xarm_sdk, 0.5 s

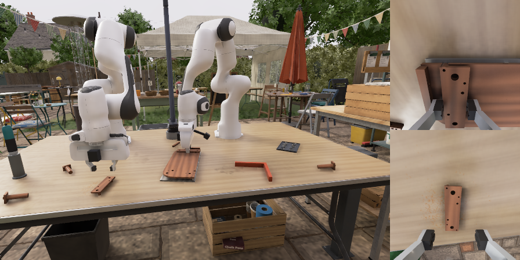R 580 -278 75, 0 1 -100, 18 98 1, 58. L 339 59 37, 0 0 -100, 97 -25 0, 32. Camera 1301 -38 380, -96 13 -25, 14 99 -3
right.set_servo_cartesian([579.7, -278.0, 75.2, 179.7, 0.1, 169.5])
right.set_gripper_position(620)
left.set_servo_cartesian([339.3, 59.4, 37.0, -180.0, 0.2, 75.8])
left.set_gripper_position(337)

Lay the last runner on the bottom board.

left.set_servo_cartesian([339.3, 59.7, 31.6, -180.0, 0.2, 75.8])
left.set_gripper_position(1)
